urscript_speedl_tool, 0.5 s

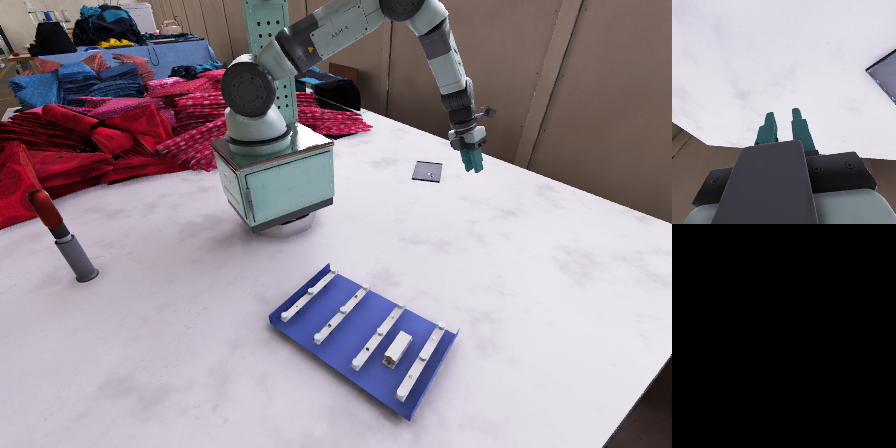R 404 451 916, 36 93 -10, -45 27 85, 24. Camera 553, -2 58 82, 100 3 0

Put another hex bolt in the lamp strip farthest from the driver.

speedl(in_tool([-0.004, 0.231, -0.034, -0.34, 0.33, 0.40]), a=5)
rq_move(191)
